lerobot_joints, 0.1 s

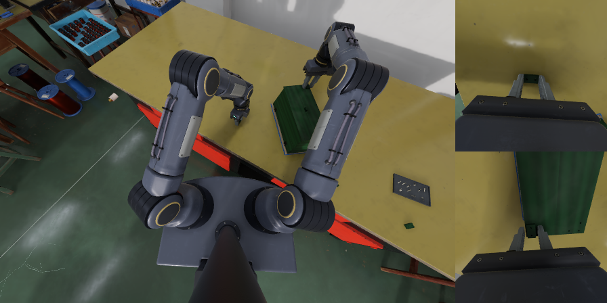R joints 6 57 -15 40 -7 79 -23, 642 -363 908, -1 0 -100, -17 99 0, 27. L joints -33 66 -12 78 -9 46 95, 509 -35 774, 1 0 -100, 88 -48 1, 31. Torso joints 479. Base. Camera 32 2 1469, 39 2 -92, 5 -100 0
{"right_j1.pos": 6.2, "right_j2.pos": 57.2, "right_j3.pos": -15.2, "right_j4.pos": 39.6, "right_j5.pos": -6.7, "right_j6.pos": 79.4, "right_j7.pos": -22.7, "right_grip.pos": 25, "left_j1.pos": -32.8, "left_j2.pos": 66.3, "left_j3.pos": -12.4, "left_j4.pos": 77.9, "left_j5.pos": -8.9, "left_j6.pos": 45.9, "left_j7.pos": 94.8, "left_grip.pos": 28, "t1.pos": 479.3, "forward.pos": 0.0, "left.pos": 0.0, "turn_left.pos": 0.0}

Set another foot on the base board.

{"right_j1.pos": 5.8, "right_j2.pos": 55.8, "right_j3.pos": -15.1, "right_j4.pos": 40.2, "right_j5.pos": -6.5, "right_j6.pos": 80.2, "right_j7.pos": -22.4, "right_grip.pos": 24, "left_j1.pos": -32.9, "left_j2.pos": 64.3, "left_j3.pos": -12.2, "left_j4.pos": 78.9, "left_j5.pos": -8.5, "left_j6.pos": 46.5, "left_j7.pos": 94.5, "left_grip.pos": 0, "t1.pos": 479.4, "forward.pos": 0.0, "left.pos": 0.0, "turn_left.pos": 0.0}
